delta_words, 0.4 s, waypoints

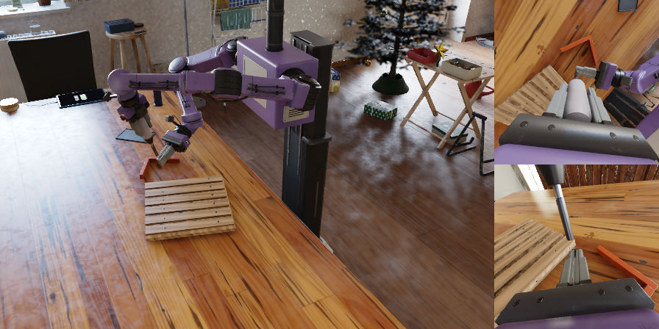R -322 916 1544, -51 43 -74, -82 1 57, 2. L -360 754 1487, 18 94 30, 53 -35 77, 37. Base. Camera 987, 0 52 86, 100 0 0

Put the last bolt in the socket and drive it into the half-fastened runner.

R up 10 near 4 ccw 1 tipleft 1 close 2 L up 1 close 10 B500500500
